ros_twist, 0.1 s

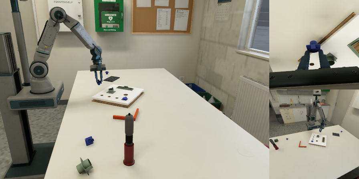R 460 47 102, 6 -27 -96, 97 25 -1, 24. Base. Camera 451 -1445 569, 18 92 -34, 98 -18 2

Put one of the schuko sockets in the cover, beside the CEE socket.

twist: {linear: {x: 0.025, y: -0.219, z: -0.009}, angular: {x: -0.51, y: 0.00, z: -1.26}}
gripper: {position: 0.001}
cmd_vel: {linear: {x: 0.000, y: 0.000}, angular: {z: 0.00}}
